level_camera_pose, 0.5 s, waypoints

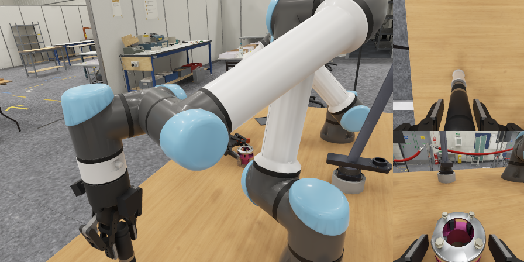R 154 534 1014, 67 41 -62, -67 0 -74, 85. L -177 381 401, 0 100 1, 49 0 87, 46. Camera 586, -3 38 92, 100 8 0
R538633504567541438433500426085 L456595350500600501549500587046

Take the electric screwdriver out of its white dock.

R539634503567541438432500426045 L456596350499600500549500587006
